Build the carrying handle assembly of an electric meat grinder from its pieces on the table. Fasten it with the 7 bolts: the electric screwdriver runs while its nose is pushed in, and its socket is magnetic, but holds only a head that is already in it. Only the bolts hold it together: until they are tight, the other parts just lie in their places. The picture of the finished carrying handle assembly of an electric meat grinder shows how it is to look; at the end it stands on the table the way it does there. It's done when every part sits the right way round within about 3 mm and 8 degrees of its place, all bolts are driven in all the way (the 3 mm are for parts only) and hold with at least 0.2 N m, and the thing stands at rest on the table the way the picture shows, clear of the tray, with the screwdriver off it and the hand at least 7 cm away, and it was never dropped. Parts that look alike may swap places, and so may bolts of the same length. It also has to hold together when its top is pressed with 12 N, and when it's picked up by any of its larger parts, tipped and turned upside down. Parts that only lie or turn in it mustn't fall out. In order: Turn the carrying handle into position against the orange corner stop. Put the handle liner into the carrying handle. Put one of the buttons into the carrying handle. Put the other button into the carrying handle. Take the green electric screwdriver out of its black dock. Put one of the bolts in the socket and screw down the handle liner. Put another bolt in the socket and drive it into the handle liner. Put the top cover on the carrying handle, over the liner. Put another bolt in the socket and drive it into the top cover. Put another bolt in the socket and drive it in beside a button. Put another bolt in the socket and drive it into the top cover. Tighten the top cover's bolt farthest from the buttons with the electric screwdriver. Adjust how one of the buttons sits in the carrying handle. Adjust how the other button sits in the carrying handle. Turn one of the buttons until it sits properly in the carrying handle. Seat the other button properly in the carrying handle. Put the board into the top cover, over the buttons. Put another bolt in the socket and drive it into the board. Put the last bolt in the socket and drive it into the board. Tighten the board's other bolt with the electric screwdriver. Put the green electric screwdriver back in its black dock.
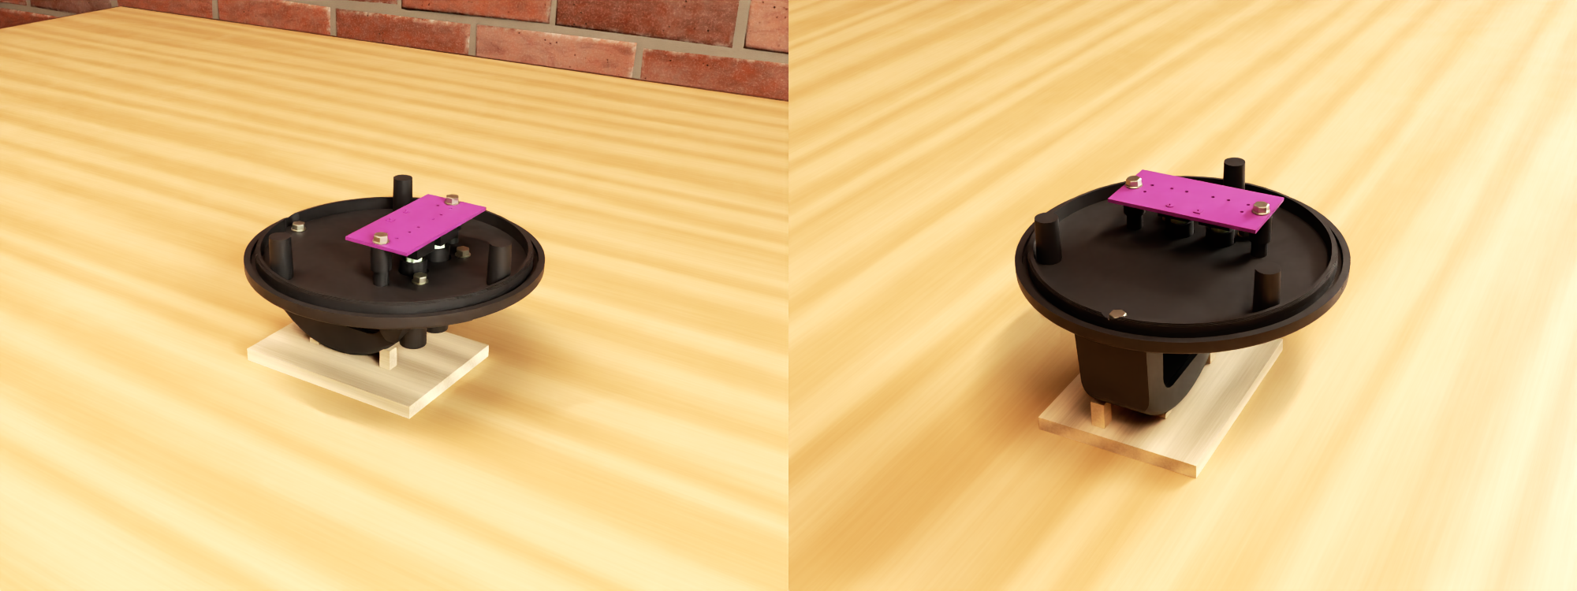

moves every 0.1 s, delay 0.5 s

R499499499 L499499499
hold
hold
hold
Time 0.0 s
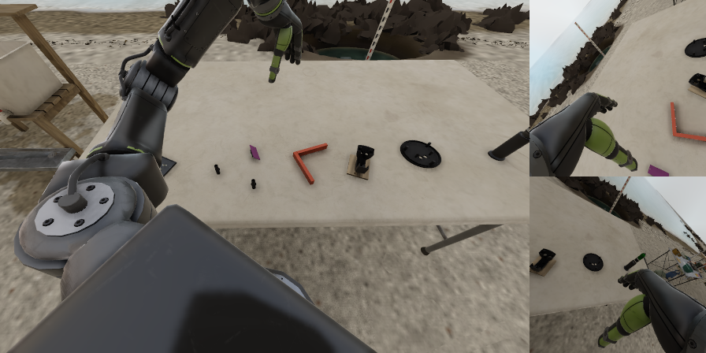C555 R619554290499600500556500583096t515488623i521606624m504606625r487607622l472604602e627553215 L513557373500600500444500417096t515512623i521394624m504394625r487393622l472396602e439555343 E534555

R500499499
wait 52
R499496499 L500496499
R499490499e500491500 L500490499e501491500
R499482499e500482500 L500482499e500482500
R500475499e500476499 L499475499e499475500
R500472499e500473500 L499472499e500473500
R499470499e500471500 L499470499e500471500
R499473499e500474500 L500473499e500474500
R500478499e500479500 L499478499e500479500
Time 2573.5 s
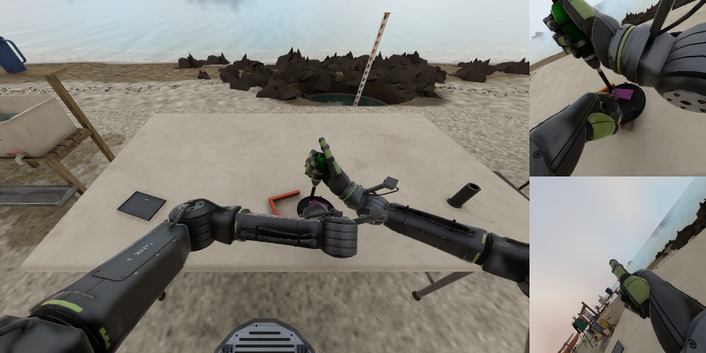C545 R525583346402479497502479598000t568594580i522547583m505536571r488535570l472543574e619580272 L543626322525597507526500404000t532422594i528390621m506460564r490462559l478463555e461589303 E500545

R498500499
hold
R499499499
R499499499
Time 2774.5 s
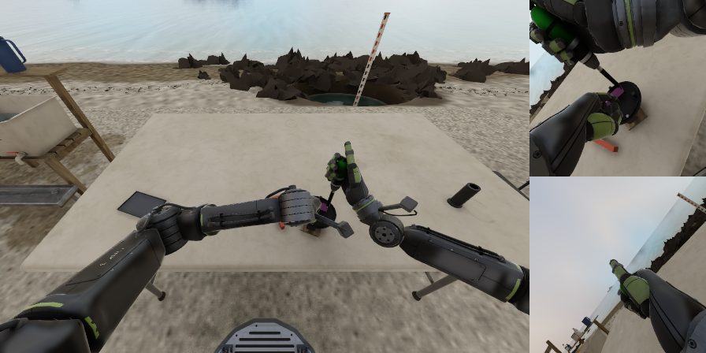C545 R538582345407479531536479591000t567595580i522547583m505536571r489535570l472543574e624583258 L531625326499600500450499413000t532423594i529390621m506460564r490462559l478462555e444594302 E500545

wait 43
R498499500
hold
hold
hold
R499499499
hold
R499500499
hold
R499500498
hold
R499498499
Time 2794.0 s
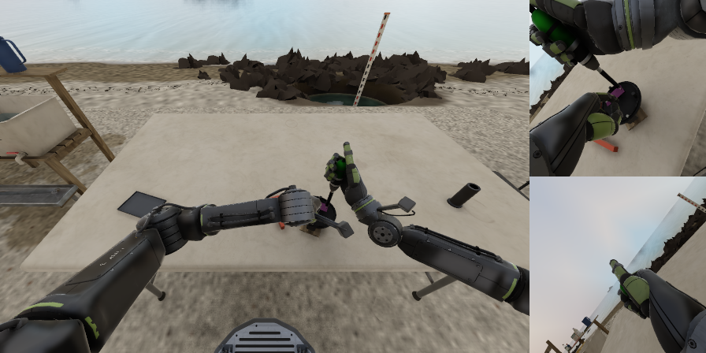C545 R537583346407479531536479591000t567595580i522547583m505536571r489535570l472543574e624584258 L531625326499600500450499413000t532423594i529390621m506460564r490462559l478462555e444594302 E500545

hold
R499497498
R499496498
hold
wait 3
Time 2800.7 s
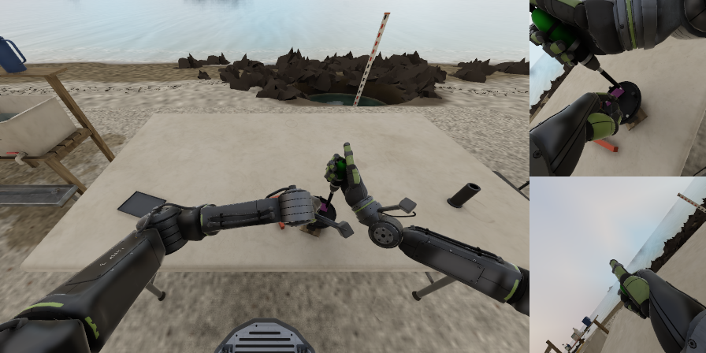C545 R538583345407479531536479591000t567595580i522547583m505536571r489535570l472543574e624584258 L531625326499600500450499413000t532423594i529390621m506460564r490462559l478462555e444594302 E500545

R499500499
hold
R498500499
hold
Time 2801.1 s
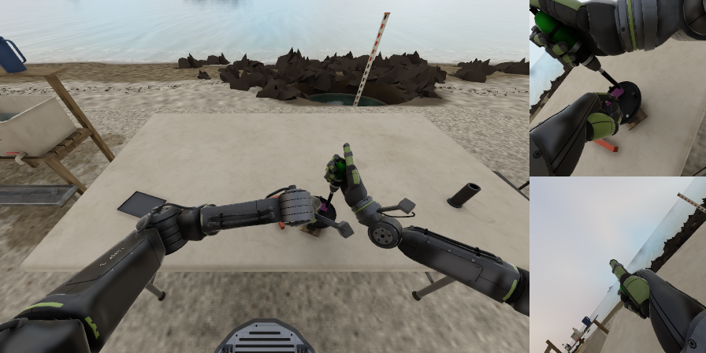C545 R538584345407479531536479591000t567595580i522547583m505536571r489535570l472543574e624584258 L531625326499600500450499413000t532423594i529390621m506460564r490462559l478462555e444594302 E500545

R499500499
hold
R499498499
hold
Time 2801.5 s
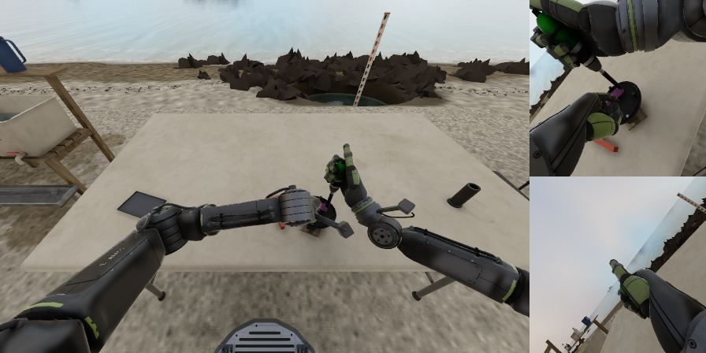C545 R537584345407479531536479591000t567595580i522547583m505536571r489535570l472543574e623585258 L531625326499600500450499413000t532423594i529390621m506460564r490462559l478462555e444594302 E500545

hold
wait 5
R499497499
R498496499
hold
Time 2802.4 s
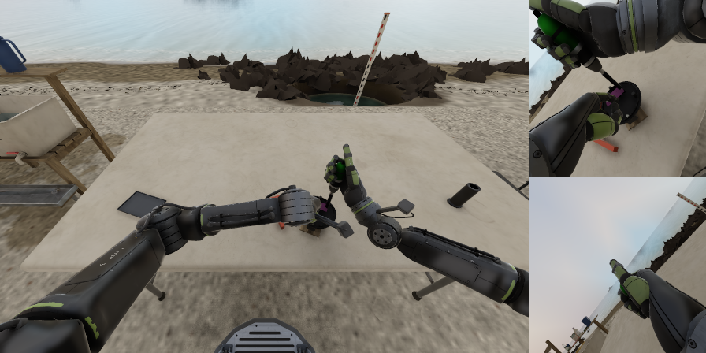C545 R538584346407479531536479591000t567595580i522547583m505536571r489535570l472543574e623585258 L531625326499600500450499413000t532423594i529390621m506460564r490462559l478462555e444594302 E500545

R499498499
hold
hold
hold
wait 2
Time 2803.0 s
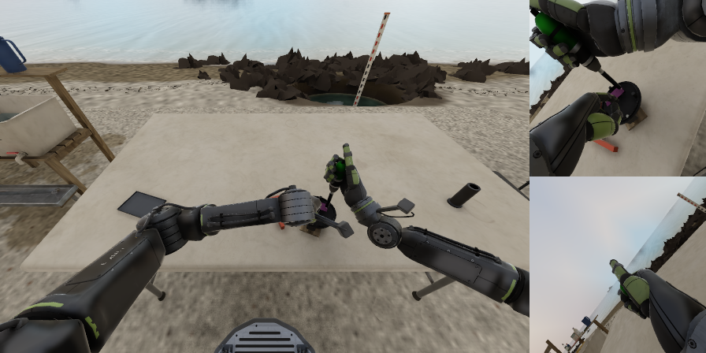C545 R537584345407479531536479591000t567595580i522547583m505536571r489535570l472543574e623584258 L531625326499600500450499413000t532423594i529390621m506460564r490462559l478462555e444594302 E500545

hold
hold
hold
hold
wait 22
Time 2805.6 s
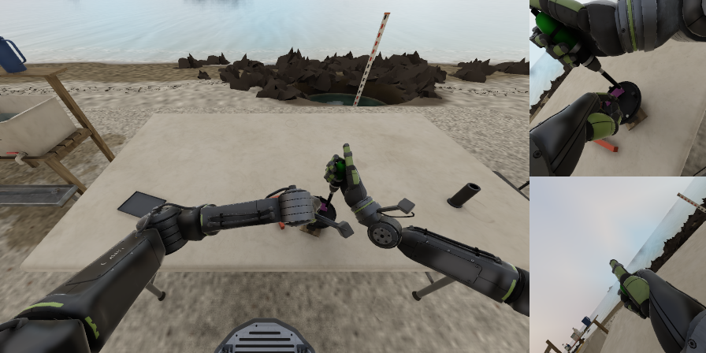C545 R537584346407479531536479591000t567595580i522547583m505536571r489535570l472543574e623584258 L531625326499600500450499413000t532423594i529390621m506460564r490462559l478462555e444594302 E500545

hold
hold
hold
hold
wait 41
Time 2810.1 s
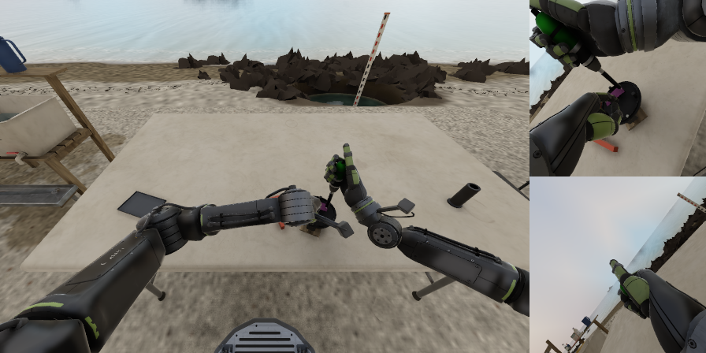C545 R537584346407479531536479591000t567595580i522547583m505536571r489535570l472543574e623584258 L531625326499600500450499413000t532423594i529390621m506460564r490462559l478462555e444594302 E500545

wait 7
R499497498
hold
hold
hold
hold
R499499499
R499500499
R499501499
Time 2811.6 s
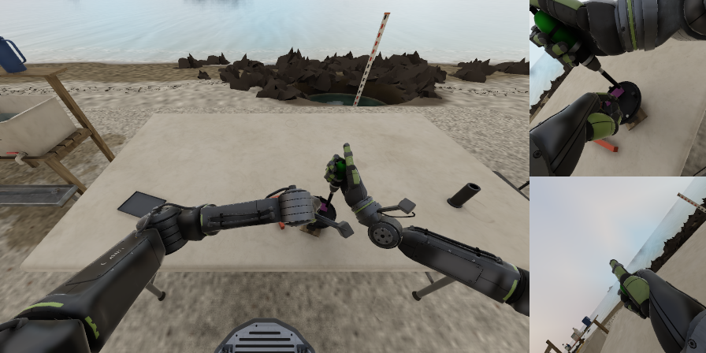C545 R537583345407479531536479591000t567595580i522547583m505536571r489535570l472543574e624584258 L531625326499600500450499413000t532423594i529390621m506460564r490462559l478462555e444594302 E500545

R499501499
R499500499
hold
hold
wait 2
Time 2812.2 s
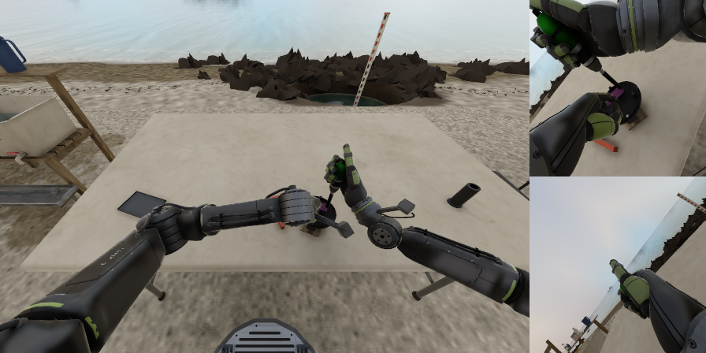C545 R538584345407479531536479591000t567595580i522547583m505536571r489535570l472543574e623585258 L531625326499600500450499413000t532423594i529390621m506460564r490462559l478462555e444594302 E500545

hold
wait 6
L495499502
L487498505
L481498509
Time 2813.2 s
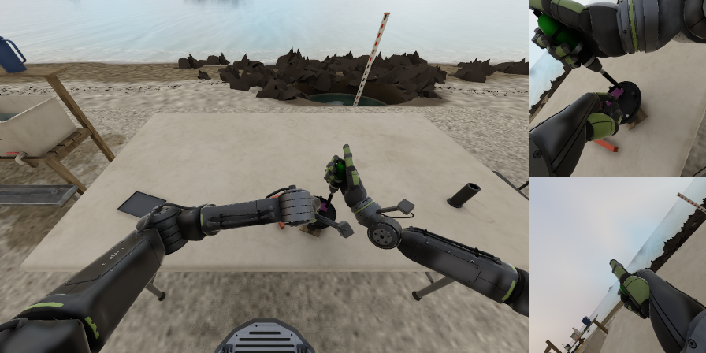C545 R538584345407479531536479591000t567595580i522547583m505536571r489535570l472543574e623585258 L531625327499600500450499413000t532423594i529390621m506460564r490462559l478462555e444594302 E500545

L478498512
R499500499 L480499511
R499501499 L483500509500500499500
L489503505
R498502499 L495506502
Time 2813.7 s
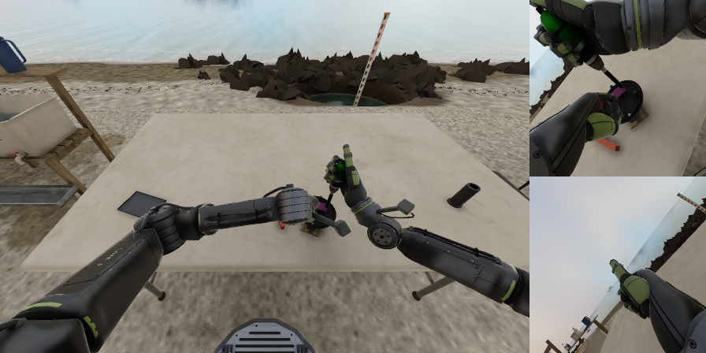C545 R538584345407479531536479591000t567595580i522547583m505536571r489535570l472543574e623585258 L528625328500600500450500413000t532423594i529390621m506460564r490462559l478462555e440593302 E500545

R498502499 L498507500
R498502499 L499505500
R498502499 L499503499
hold
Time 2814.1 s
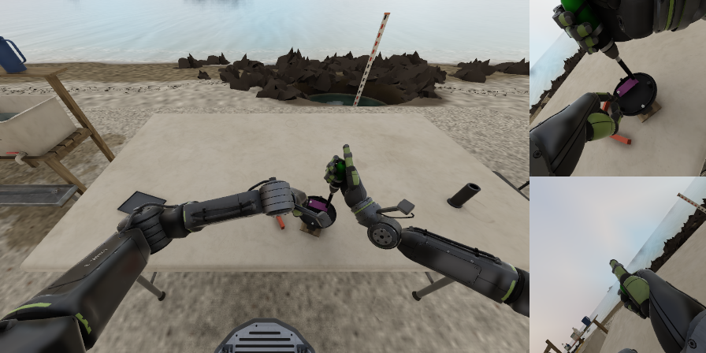C545 R538584345407479531536479591000t567595580i522547583m505536571r489535570l472543574e624585258 L521625333500600500450500413000t532423594i529390621m506460564r490462559l478462555e433593302 E500545

L500499499
hold
hold
hold
